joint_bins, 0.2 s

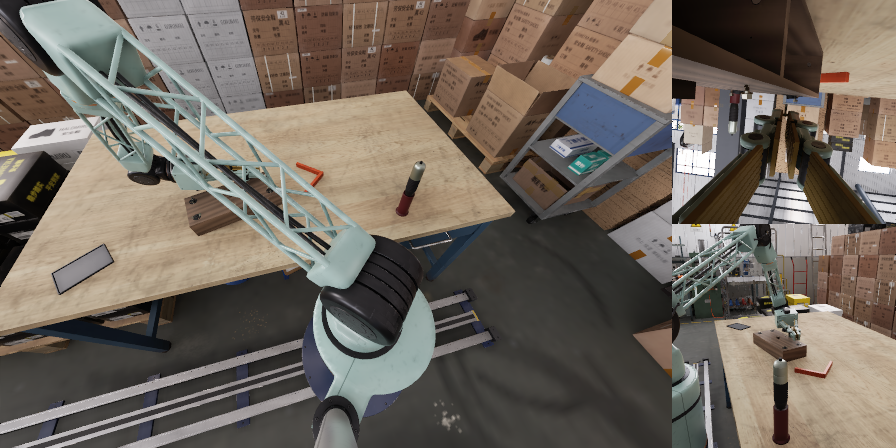R joints 2 60 95 -41 99 -14, 598 -238 99, -76 -63 -18, 63 -77 4, 6. Torso joints 9. Base. Camera 17 148 668, 29 -49 -82, -86 -51 0

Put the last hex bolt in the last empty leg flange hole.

128 130 127 127 129 126 0 128 128 128 128
